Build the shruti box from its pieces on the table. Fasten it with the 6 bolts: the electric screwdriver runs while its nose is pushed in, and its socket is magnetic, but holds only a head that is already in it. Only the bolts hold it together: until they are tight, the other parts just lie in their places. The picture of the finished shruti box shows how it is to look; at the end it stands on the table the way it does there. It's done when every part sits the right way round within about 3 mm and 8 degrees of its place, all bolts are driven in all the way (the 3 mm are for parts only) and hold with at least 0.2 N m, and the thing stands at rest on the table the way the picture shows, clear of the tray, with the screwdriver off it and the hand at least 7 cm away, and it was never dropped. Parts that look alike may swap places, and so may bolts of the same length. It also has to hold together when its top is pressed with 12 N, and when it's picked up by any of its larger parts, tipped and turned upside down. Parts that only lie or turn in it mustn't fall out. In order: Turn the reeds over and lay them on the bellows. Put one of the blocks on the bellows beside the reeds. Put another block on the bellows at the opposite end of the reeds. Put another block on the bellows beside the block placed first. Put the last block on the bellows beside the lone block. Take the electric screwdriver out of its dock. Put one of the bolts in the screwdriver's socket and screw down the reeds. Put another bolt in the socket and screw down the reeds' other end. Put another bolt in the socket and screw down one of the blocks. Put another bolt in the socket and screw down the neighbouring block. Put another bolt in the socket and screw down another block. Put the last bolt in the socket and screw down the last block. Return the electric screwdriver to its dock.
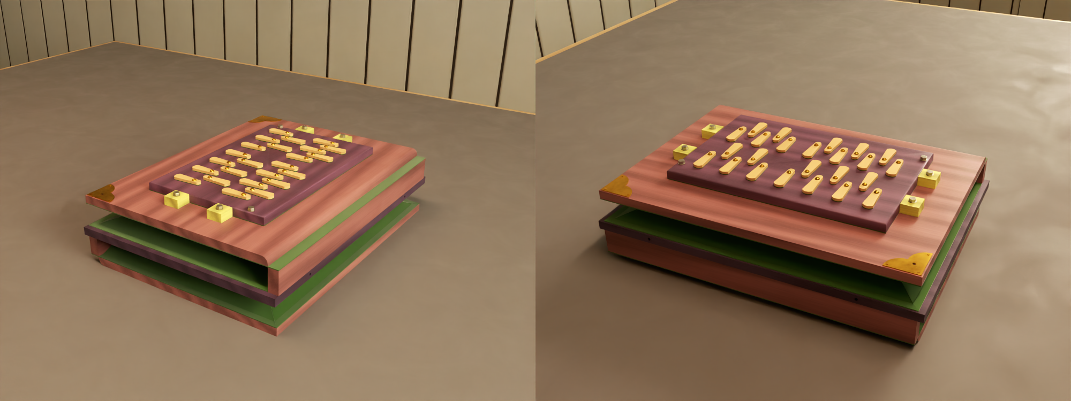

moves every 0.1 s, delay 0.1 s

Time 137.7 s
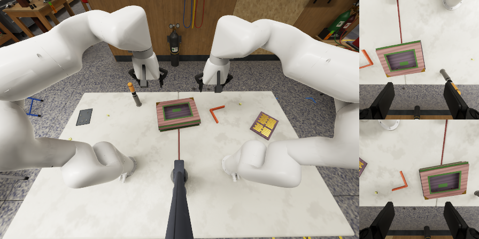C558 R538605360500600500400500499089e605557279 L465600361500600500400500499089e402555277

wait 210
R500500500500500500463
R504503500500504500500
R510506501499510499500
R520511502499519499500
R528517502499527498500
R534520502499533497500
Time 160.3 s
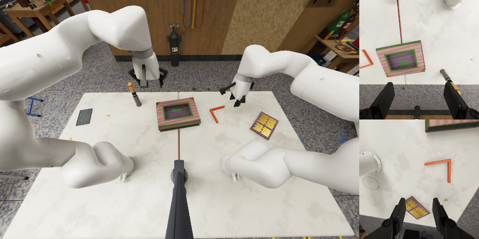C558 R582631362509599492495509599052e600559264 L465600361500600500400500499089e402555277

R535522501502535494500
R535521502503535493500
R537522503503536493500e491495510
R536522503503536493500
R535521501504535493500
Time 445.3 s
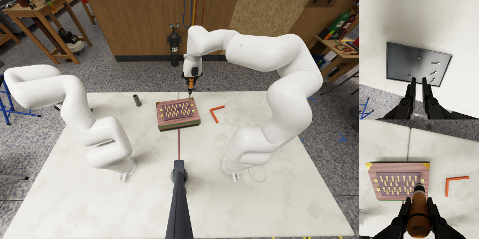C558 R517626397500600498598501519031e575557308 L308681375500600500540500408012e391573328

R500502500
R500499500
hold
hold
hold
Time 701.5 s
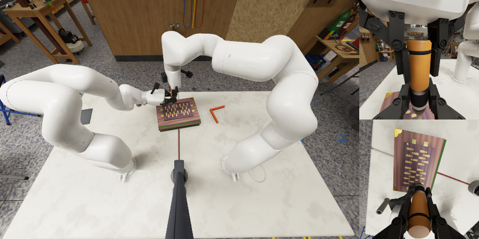C558 R490621372499600500536500407032e569555300 L492632372600499501501499400031e418555299

hold
hold
hold
hold
R500496500
R500490500
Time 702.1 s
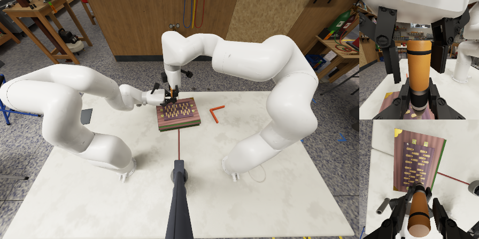C558 R490621372499600500536500407052e569555300 L492632372600499501501499400031e418555299

R500480500
R500471500
R502463501
R506462500
R518471499 L496499502
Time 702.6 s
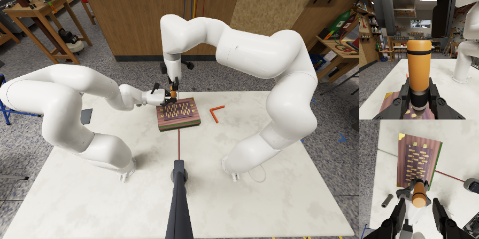C558 R491606372498600500536501407052e569555300 L492632372600499501501499400031e418555299

R533483498 L490498505
R543493498 L480495510
R545498497 L471493514
R549499497 L463492518
R547500497 L462492518
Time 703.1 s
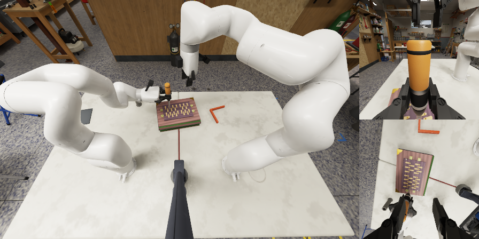C558 R511600371498600500536501407052e575553290 L481630377600500502502499400031e417555300

R547501497 L462491519
R549500497 L461491520
R547500497 L462493518
R547500497 L461493518
R546500496 L461493518
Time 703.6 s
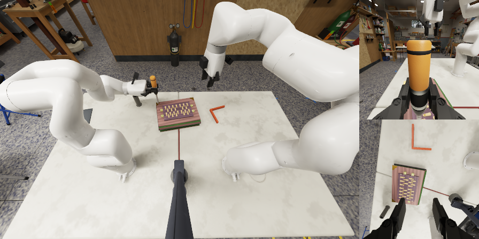C558 R537600370498600500536501407052e581554276 L461626387600500501501499400031e413557306

R542499496 L461495518
R532500497 L461497519
R522500499 L460498520
R512500499 L461499519
R505500500 L461500518
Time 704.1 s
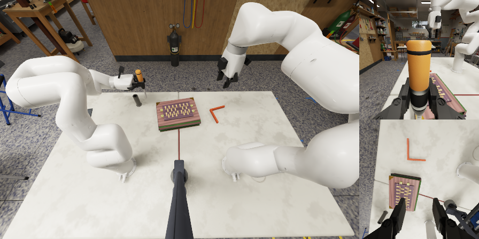C558 R555600368498600500536501407052e584555268 L439624397600500501501499400031e408561317

L461501518
L461501519
L465500517
L470500515
L479501510
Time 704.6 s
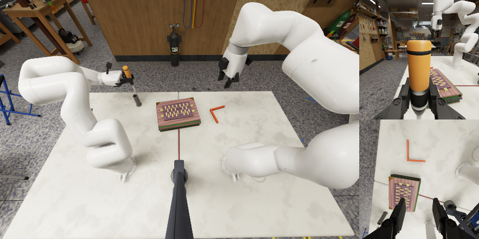C558 R555600368499600500536500407052e584555268 L419624407600500501501500400031e399570328

L491502505
L498501502
hold
hold
hold
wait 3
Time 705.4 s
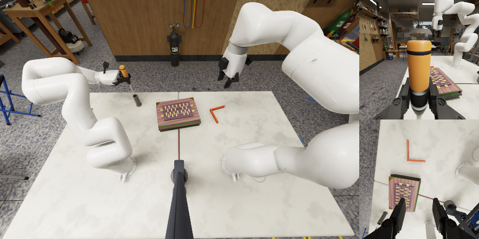C558 R555600368499600500536500407052e584555268 L415625409600499501501500400031e396573331

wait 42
L500503500
L500509500
L500514500
L500516500
L501516501
